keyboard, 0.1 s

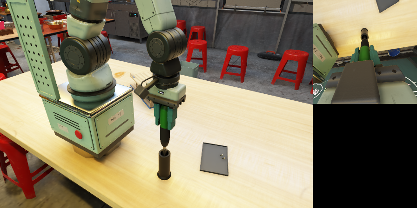R 23 357 493, 0 100 0, 84 0 -54, 30. Camera 579, 0 51 86, 100 1 0

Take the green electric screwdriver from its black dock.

> d2 r16 w3 x30
